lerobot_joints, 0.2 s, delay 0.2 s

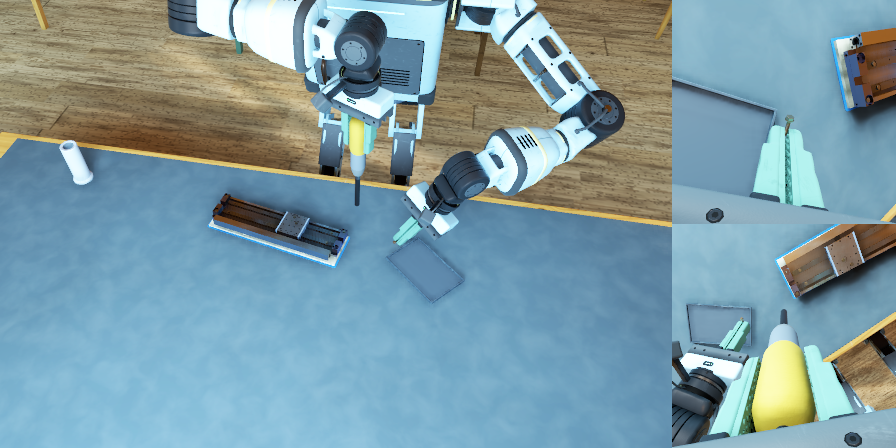R joints 133 6 -93 88 -71 89 107, 447 43 306, 0 0 -100, -43 -90 0, 34. L joints 71 50 -66 112 -108 59 19, 459 142 61, 15 -51 -85, -60 -73 33, 2. Torso joints 429. Base. Camera 1236 161 1013, -63 -13 -76, -19 98 -1
{"right_j1.pos": 132.8, "right_j2.pos": 6.1, "right_j3.pos": -93.2, "right_j4.pos": 88.3, "right_j5.pos": -71.3, "right_j6.pos": 89.2, "right_j7.pos": 107.1, "right_grip.pos": 31, "left_j1.pos": 71.4, "left_j2.pos": 50.2, "left_j3.pos": -66.2, "left_j4.pos": 112.3, "left_j5.pos": -107.5, "left_j6.pos": 59.3, "left_j7.pos": 18.7, "left_grip.pos": 2, "t1.pos": 428.8, "forward.pos": 0.0, "left.pos": 0.0, "turn_left.pos": 0.0}

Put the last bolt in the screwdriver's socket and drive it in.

{"right_j1.pos": 133.5, "right_j2.pos": -1.4, "right_j3.pos": -92.2, "right_j4.pos": 76.7, "right_j5.pos": -70.6, "right_j6.pos": 91.4, "right_j7.pos": 103.6, "right_grip.pos": 0, "left_j1.pos": 60.4, "left_j2.pos": 55.2, "left_j3.pos": -59.9, "left_j4.pos": 111.3, "left_j5.pos": -86.9, "left_j6.pos": 36.9, "left_j7.pos": -23.4, "left_grip.pos": 0, "t1.pos": 428.7, "forward.pos": 0.0, "left.pos": 0.1, "turn_left.pos": 0.0}
